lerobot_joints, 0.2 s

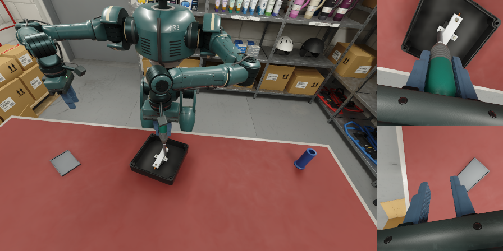R joints 91 64 -80 112 -84 99 -57, 412 -286 254, -1 3 -100, 96 27 0, 30. L joints 89 22 -84 87 -92 96 65, 490 69 222, 0 1 -100, 1 -100 -1, 30. Torso joints 391. Base. Camera 900 166 677, -70 -2 -71, -7 100 5
{"right_j1.pos": 90.6, "right_j2.pos": 64.2, "right_j3.pos": -80.3, "right_j4.pos": 112.2, "right_j5.pos": -84.3, "right_j6.pos": 98.5, "right_j7.pos": -57.4, "right_grip.pos": 27, "left_j1.pos": 88.7, "left_j2.pos": 22.4, "left_j3.pos": -84.0, "left_j4.pos": 87.0, "left_j5.pos": -91.5, "left_j6.pos": 95.7, "left_j7.pos": 65.0, "left_grip.pos": 27, "t1.pos": 391.5, "forward.pos": 0.0, "left.pos": 0.0, "turn_left.pos": 0.0}

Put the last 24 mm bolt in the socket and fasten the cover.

{"right_j1.pos": 91.1, "right_j2.pos": 64.5, "right_j3.pos": -80.2, "right_j4.pos": 113.3, "right_j5.pos": -85.6, "right_j6.pos": 99.7, "right_j7.pos": -60.5, "right_grip.pos": 27, "left_j1.pos": 88.8, "left_j2.pos": 22.4, "left_j3.pos": -84.0, "left_j4.pos": 87.1, "left_j5.pos": -91.5, "left_j6.pos": 95.8, "left_j7.pos": 65.1, "left_grip.pos": 0, "t1.pos": 391.6, "forward.pos": 0.0, "left.pos": 0.0, "turn_left.pos": 0.0}
